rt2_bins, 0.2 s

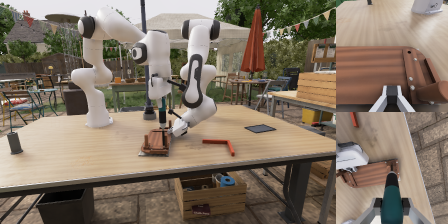R 578 37 232, 1 2 -100, 92 -40 0, 31. L 394 94 34, -21 -83 -52, -97 24 -1, 0. Camera 1301 -38 380, -96 13 -25, 14 99 -3

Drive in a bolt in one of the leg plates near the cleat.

0 128 128 128 128 128 128 186 128 128 128 128 128 128 255
